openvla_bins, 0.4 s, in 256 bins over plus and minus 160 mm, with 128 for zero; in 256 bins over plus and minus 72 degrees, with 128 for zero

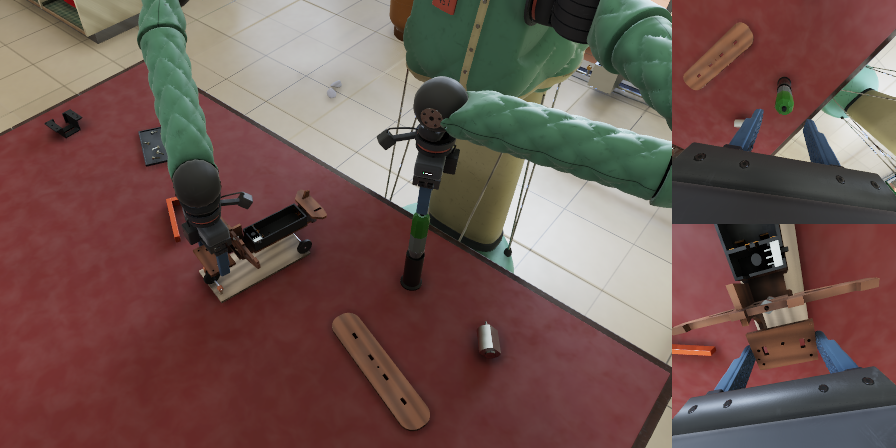R -256 66 1232, -1 67 74, 59 60 -54, 81. L 168 -53 1104, 0 67 74, 27 -71 65, 57. Camera 1057, 0 -67 -74

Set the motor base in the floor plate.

128 130 132 128 128 128 165 128 128 128 128 128 128 132
